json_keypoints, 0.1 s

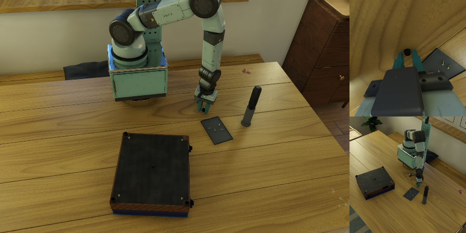R 176 292 19, 0 -1 -100, 59 81 0, 26. Camera 1063 -76 973, -66 17 -73, 20 98 5
{"arm": {"points": [176.3, 292.6, 139.4, 163.0, 273.4, 19.5, 189.9, 310.2, 19.3]}}

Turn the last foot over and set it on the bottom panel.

{"arm": {"points": [192.0, 281.4, 136.1, 164.5, 272.4, 17.4, 191.3, 309.2, 17.2]}}
